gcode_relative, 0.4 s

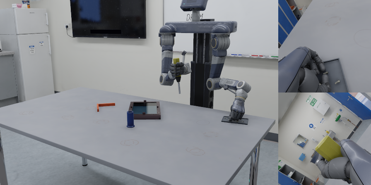R 548 163 337, 64 76 13, 76 -65 6, 0, tips 36 62 103, 20 35 71, 5 34 71, -9 29 68, -21 28 67. L 358 396 0, 17 -30 -94, -91 -41 -3, 1, tips 17 -35 106, 18 -59 108, 7 -44 74, -10 -40 66, -21 -39 59. Base. Camera 1998 937 602, -78 -58 -24, -59 81 -2

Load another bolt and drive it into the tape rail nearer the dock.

T2 G91 G1 X0.9 Y0.0 Z-3.9 A0.0 B0.0 C-0.2 S1.1
